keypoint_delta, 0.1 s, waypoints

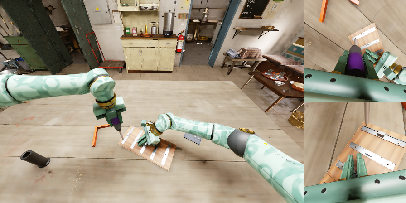R -70 559 258, -68 71 -20, -29 0 96, 9. L -166 387 278, 1 100 -1, 91 0 41, 33. Base. Camera 1345, 0 68 73, 100 0 0

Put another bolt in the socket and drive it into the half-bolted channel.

R501507500497499503499499495 L500502500490501496509500503 B500500500
